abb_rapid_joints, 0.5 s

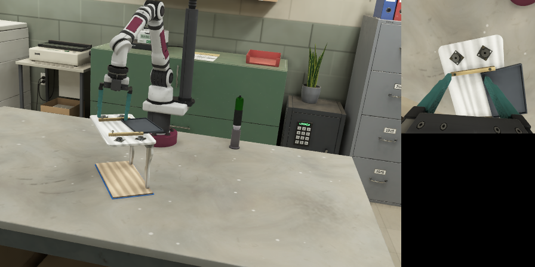R joints 7 19 100 -24 70 -42, 387 -63 215, 2 -8 -100, -32 94 -8, 80. Camera 1778 473 669, -94 -15 -32, -19 98 9
MoveAbsJ [6.7,18.5,100.1,-23.9,69.9,-42.5], vmax, fine, tool0;
g_MoveTo 80.0;

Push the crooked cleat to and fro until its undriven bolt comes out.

MoveAbsJ [6.6,17.8,98.9,-24.8,72.2,-43.2], vmax, fine, tool0;
